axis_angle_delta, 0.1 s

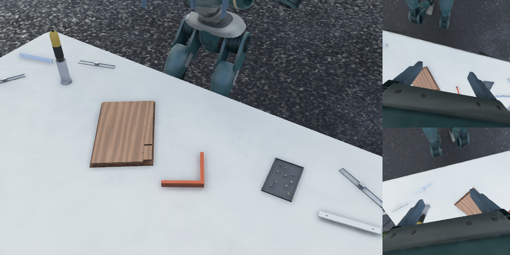R 408 -77 1085, -1 0 -100, 0 100 0, 110. L 353 219 1100, 1 0 -100, -1 100 0, 110. Base. Camera 1424 812 1692, -62 -38 -68, -53 85 1

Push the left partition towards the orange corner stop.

right position: 0.1 0.1 0.0; rotation: -0.87 0.48 -0.09 0.1
left position: 0.1 0.1 -0.1; rotation: -0.65 0.76 -0.09 0.1
base: 1.0 1.4 1.2
